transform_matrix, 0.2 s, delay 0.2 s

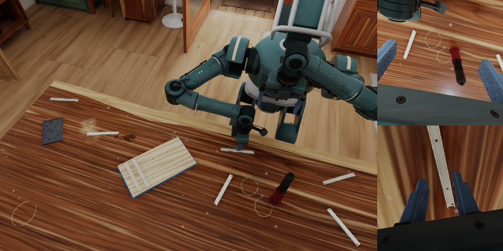R 318 -106 51, 1 0 -100, 98 20 1, 32. L 353 -15 382, 0 0 -100, 0 100 0, 110. Base. Camera 1022 -104 1072, -57 -20 -80, -32 95 -1
right matrix: -0.204 0.979 0.007 0.318 0.979 0.204 -0.002 -0.106 -0.003 0.006 -1.000 0.051; gripper: 0.032
left matrix: -1.000 -0.002 0.005 0.353 -0.002 1.000 -0.001 -0.015 -0.005 -0.001 -1.000 0.382; gripper: 0.110
base: 0.000 0.000 0.000

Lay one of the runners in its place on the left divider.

right matrix: -0.203 0.979 0.007 0.317 0.979 0.203 -0.001 -0.105 -0.002 0.007 -1.000 0.035
left matrix: -1.000 -0.002 0.004 0.353 -0.002 1.000 -0.001 -0.014 -0.004 -0.001 -1.000 0.382
